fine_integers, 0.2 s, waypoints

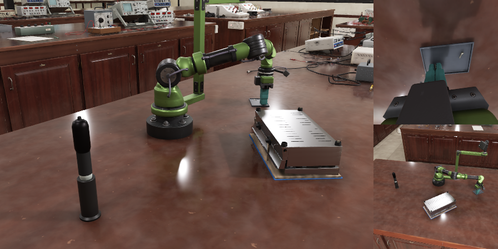R 126 499 17, 0 0 -100, -64 77 0, 6. Camera 789 -906 479, -58 74 -35, 79 62 0
12622,49947,1727,-10726,29511,2,604

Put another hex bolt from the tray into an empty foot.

12007,49487,2373,-10855,29434,8,13
